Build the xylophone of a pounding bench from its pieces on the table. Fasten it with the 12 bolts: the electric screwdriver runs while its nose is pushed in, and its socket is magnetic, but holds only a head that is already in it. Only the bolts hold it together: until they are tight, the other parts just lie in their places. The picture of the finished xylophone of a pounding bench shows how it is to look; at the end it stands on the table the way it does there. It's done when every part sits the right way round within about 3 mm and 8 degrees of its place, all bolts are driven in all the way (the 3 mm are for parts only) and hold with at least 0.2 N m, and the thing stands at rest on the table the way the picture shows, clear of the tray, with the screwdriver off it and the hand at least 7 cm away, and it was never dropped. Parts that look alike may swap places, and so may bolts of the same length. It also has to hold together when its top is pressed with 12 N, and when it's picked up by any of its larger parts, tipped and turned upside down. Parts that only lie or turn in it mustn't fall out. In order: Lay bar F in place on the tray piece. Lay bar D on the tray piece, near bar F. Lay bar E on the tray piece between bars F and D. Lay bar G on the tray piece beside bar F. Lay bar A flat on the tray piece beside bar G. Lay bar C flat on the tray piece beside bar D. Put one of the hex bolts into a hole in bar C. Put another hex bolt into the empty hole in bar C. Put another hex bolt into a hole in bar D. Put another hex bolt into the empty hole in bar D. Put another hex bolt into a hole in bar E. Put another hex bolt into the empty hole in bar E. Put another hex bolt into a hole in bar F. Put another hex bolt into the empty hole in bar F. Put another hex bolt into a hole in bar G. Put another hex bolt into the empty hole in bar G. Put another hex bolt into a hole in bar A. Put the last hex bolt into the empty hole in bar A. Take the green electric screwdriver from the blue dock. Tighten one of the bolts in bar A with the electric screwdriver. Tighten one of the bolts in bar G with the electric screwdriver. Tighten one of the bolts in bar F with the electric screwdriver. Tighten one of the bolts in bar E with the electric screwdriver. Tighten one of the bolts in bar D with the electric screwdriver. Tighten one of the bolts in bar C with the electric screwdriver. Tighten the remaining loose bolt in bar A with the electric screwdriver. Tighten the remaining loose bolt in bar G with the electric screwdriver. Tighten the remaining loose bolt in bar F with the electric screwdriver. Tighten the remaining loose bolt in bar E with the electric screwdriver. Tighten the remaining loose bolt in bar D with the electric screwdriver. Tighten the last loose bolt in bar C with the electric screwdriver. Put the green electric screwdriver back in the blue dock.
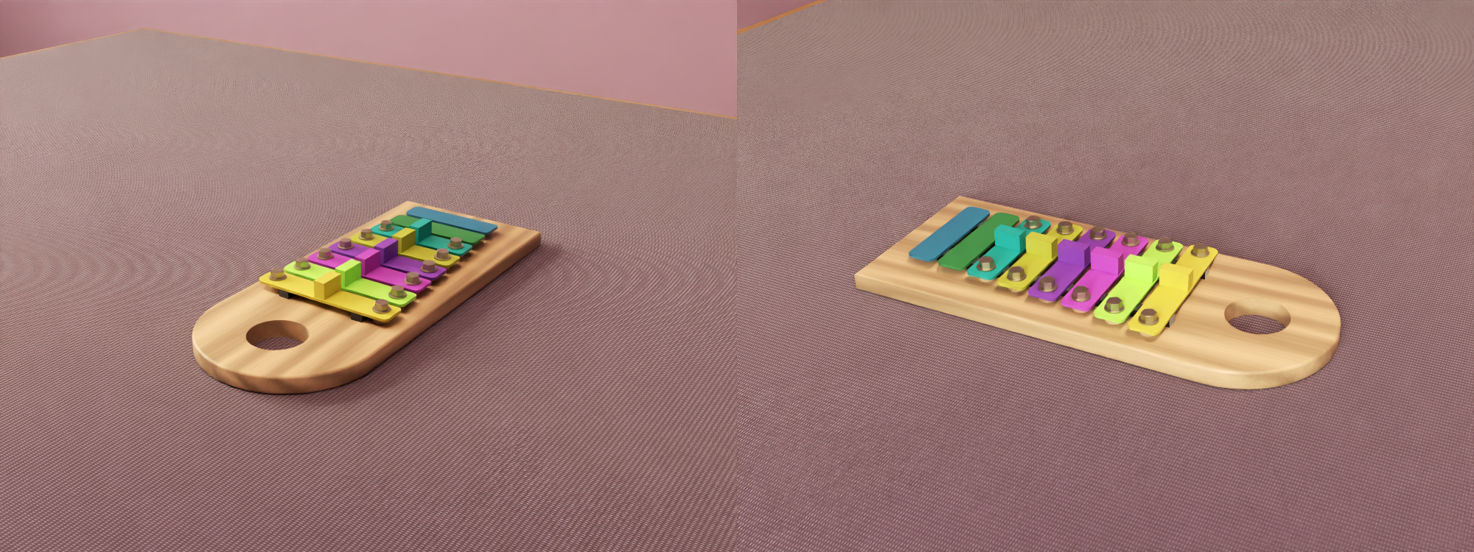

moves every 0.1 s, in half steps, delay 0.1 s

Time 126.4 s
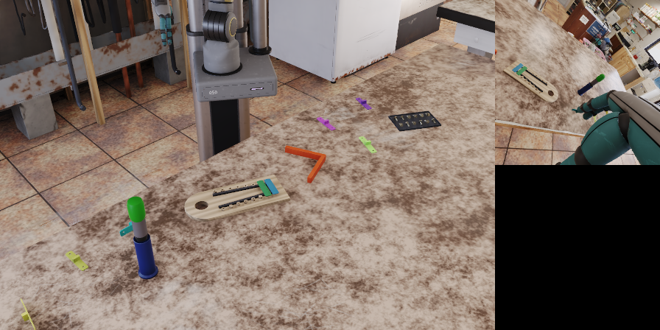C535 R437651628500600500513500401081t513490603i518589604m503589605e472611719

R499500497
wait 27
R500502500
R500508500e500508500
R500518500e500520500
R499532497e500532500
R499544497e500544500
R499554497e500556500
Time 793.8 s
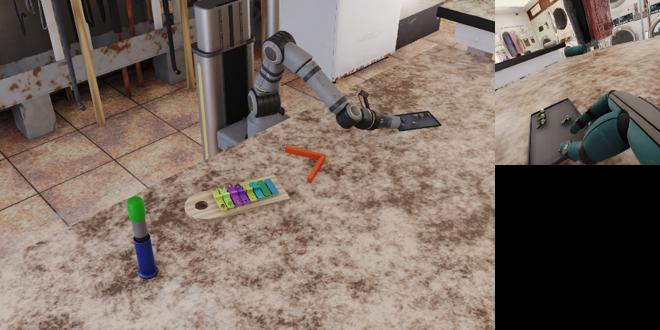C535 R617735642546547575585500448005t513527604i513552605m505537562e519677659

R511468509470512519500
R513472510465514523500m500500501
R513474510463516527500
R514474511462516529500t500499500
R514476511462516529500
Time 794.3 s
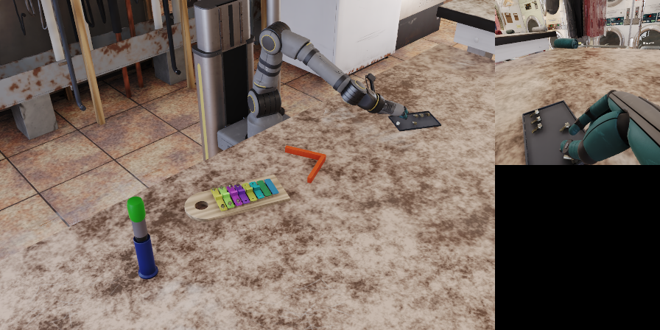C535 R619730643543569559580501441004t513528605i513551606m505536562e517673670

R517476510462516529500
R515476509464516530500
R515476509464516530500
R515478509465516531500
R516478508466516529500
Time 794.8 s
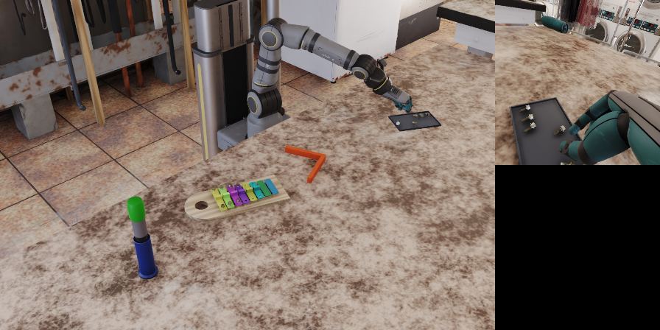C535 R622727645530589535574501432004t513527605i513551606m505536562e516672677

R515482506469516528500
R512484503475514522500
R508488502481510516500
R504492500489506510500
R503496499494504506500
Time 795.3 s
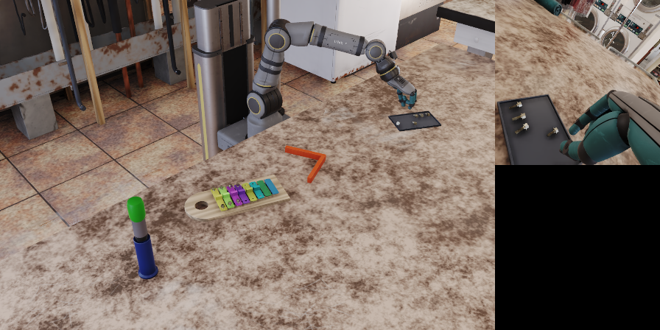C535 R624724646516597515567500426004t513527605i513551606m505536562e521673675

hold
hold
R498500499
hold
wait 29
R498500496501498498500
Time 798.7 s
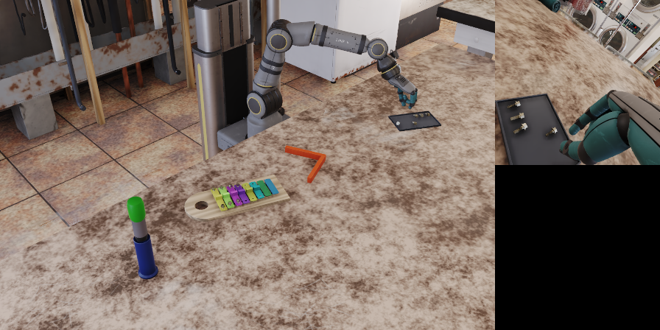C535 R624724646515598514566500425004t513527605i513551606m505536562e521673675

R494502494505498496500
R486504489510494492500
R477508484513492487500
R468514479518488481500
R464516474523486477500
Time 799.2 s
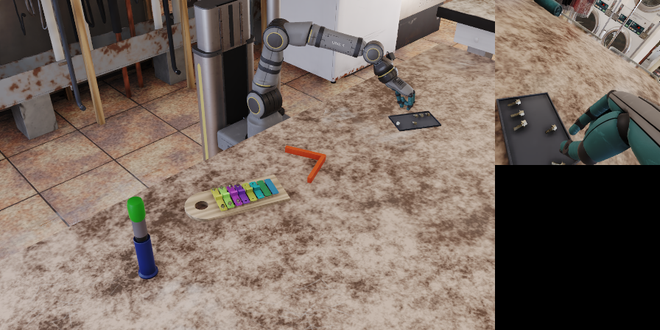C535 R622724645520596520569501427004t513527605i513551606m505536562e519673676

R460518469527484474500
R458518465530484474500
R461516467528486473500
R464514471526488476500
R472510476521490480500
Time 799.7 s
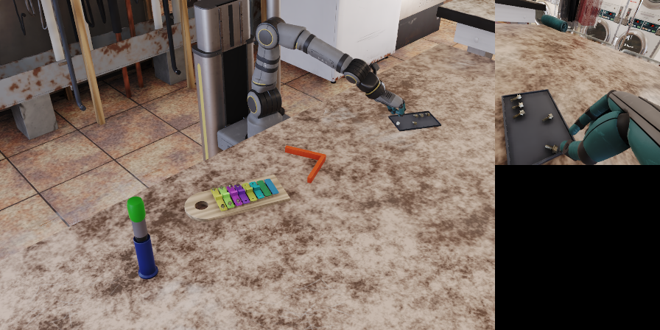C535 R614728639534585541577501436004t513527605i513551606m505536562e514672678

R480508483516490484500
R488504488511494490500
R492502493
hold
hold
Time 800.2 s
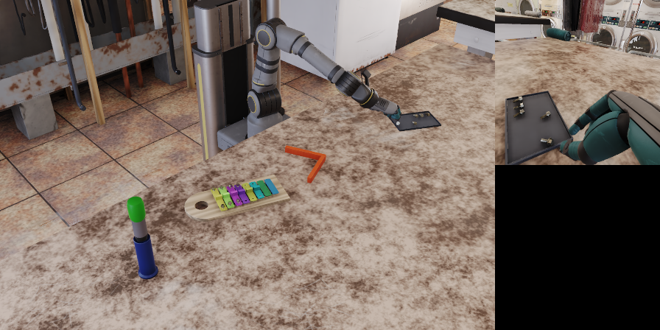C535 R611729637538579549579500439004t513527605i513551606m505536562e514672677

hold
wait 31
R503502502504498498500
R509508505511498493500
R514514511520498486500
R521522515528500480500
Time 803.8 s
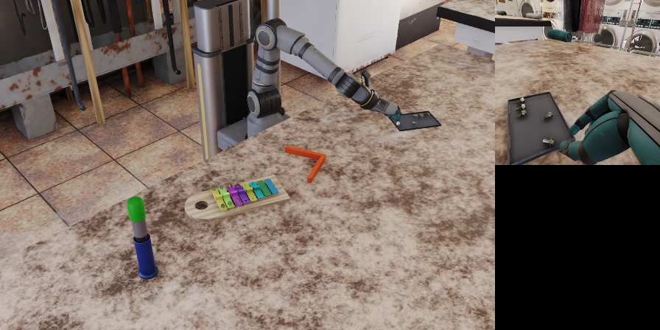C535 R612730638540575553580501440004t513527605i513551606m505536562e515672675

R525526517533500476500
R525530517534500474500
R520530514527500479500
R511530509518500485500
R507524504
